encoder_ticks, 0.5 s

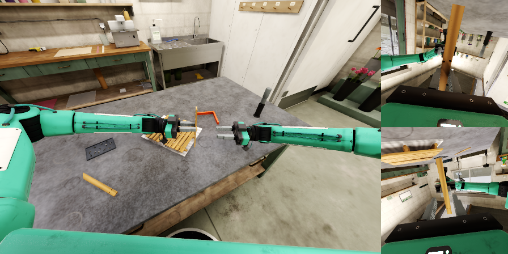R joints 91 51 -121 101 25 48 49, 554 -108 174, 0 100 -1, -100 0 1, 40. L joints 90 43 -114 104 30 35 47, 554 11 203, 0 -100 -1, 100 0 0, 21. Torso joints 566. Base. Camera 138 4 601, 72 4 -69, 5 -100 0
3087,2633,672,3198,2335,2590,2604,40,3071,2537,749,3231,2394,2450,2583,21,566,0,0,2048

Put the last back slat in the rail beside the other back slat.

3101,2629,680,3214,2341,2568,2615,40,3070,2537,749,3231,2394,2450,2582,0,566,0,0,2048
